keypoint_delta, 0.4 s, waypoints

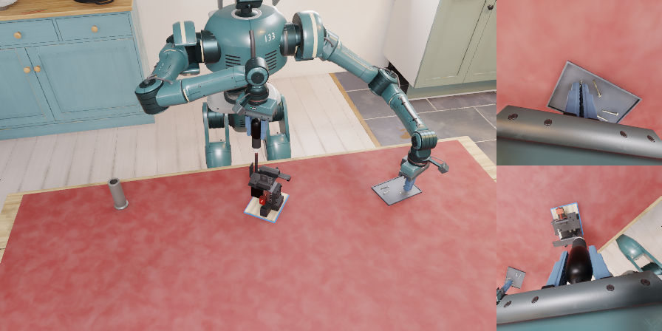R 15 746 958, 0 100 0, -91 0 40, 34. L 551 1013 984, 1 100 -2, -77 0 -64, 3. Base. Camera 1029, -1 68 74, 100 1 0

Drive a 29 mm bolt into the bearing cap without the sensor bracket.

R500499499468499515531499487 L500500500497501497503501502
